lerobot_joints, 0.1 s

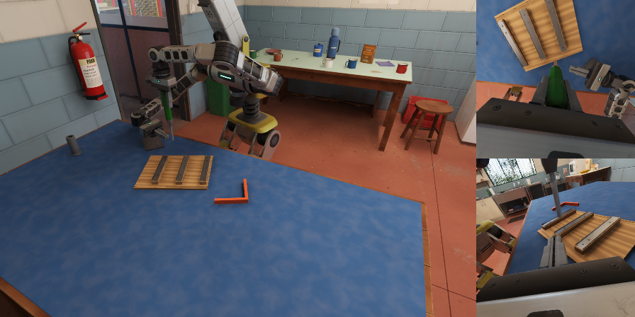R joints 30 45 -40 84 -48 77 -92, 409 -131 96, -17 97 -19, 99 17 0, 2. L joints 123 1 -105 78 -55 85 81, 414 -54 287, 0 1 -100, 18 -98 -1, 28. Torso joints 359. Base. Camera 977 959 734, -59 -60 -55, -71 70 -1
{"right_j1.pos": 30.0, "right_j2.pos": 45.3, "right_j3.pos": -40.1, "right_j4.pos": 84.1, "right_j5.pos": -47.7, "right_j6.pos": 77.3, "right_j7.pos": -92.1, "right_grip.pos": 2, "left_j1.pos": 123.1, "left_j2.pos": 1.2, "left_j3.pos": -105.2, "left_j4.pos": 77.9, "left_j5.pos": -54.7, "left_j6.pos": 85.1, "left_j7.pos": 81.2, "left_grip.pos": 25, "t1.pos": 358.7, "forward.pos": 0.0, "left.pos": 0.0, "turn_left.pos": 0.0}

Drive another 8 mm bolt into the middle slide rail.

{"right_j1.pos": 29.9, "right_j2.pos": 45.3, "right_j3.pos": -40.1, "right_j4.pos": 84.1, "right_j5.pos": -47.7, "right_j6.pos": 77.3, "right_j7.pos": -92.1, "right_grip.pos": 0, "left_j1.pos": 122.7, "left_j2.pos": -7.2, "left_j3.pos": -103.2, "left_j4.pos": 68.3, "left_j5.pos": -53.4, "left_j6.pos": 87.4, "left_j7.pos": 81.0, "left_grip.pos": 0, "t1.pos": 358.8, "forward.pos": 0.0, "left.pos": 0.0, "turn_left.pos": 0.0}
